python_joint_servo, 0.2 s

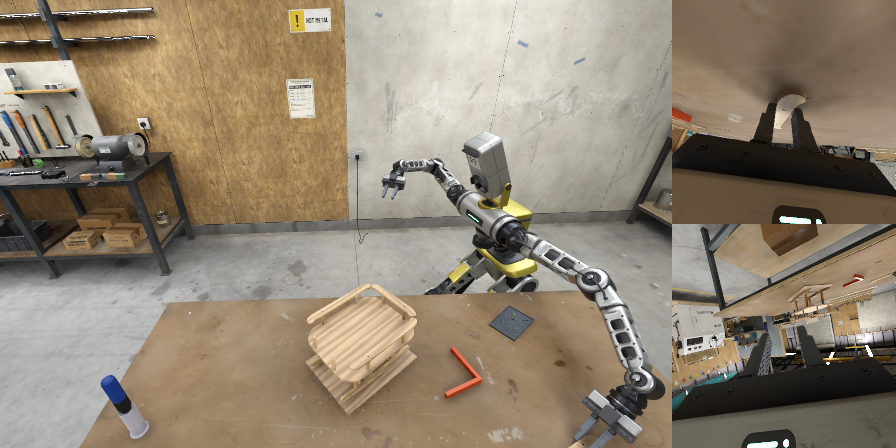R joints 49 102 -31 119 -38 45 -39, 408 -278 245, 58 70 -42, -77 64 0, 36. L joints 22 99 -64 39 -9 53 -74, 294 800 17, 66 12 -75, -18 98 0, 23. Torso joints 225. Base. Camera 987 1062 944, -19 -84 -51, -97 24 -4
right.servo_j([0.853, 1.784, -0.536, 2.079, -0.665, 0.794, -0.677])
right.gripper.move(0.036)
left.servo_j([0.385, 1.725, -1.108, 0.682, -0.161, 0.925, -1.292])
left.gripper.move(0.023)
torso.move(0.225)
base.move(0.000, 0.000, 0.000)

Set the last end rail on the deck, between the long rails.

left.gripper.move(0.000)
